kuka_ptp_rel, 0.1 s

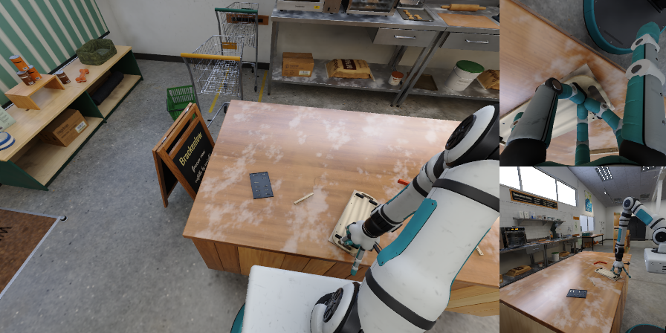R joints 29 40 132 20 9 -114, 374 -162 28, 3 5 -100, 42 91 5, 3, tips 0 -9 133, 106 -34 135, 6 8 133, -6 7 133, -106 -34 135. Torso joints 720. Base. Camera 16 197 900, 61 9 -78, 15 -99 0

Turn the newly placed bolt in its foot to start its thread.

PTP_REL {A1 0.04, A2 -0.01, A3 0.17, A4 0.81, A5 -0.32, A6 9.21}
GRIP(0.0)
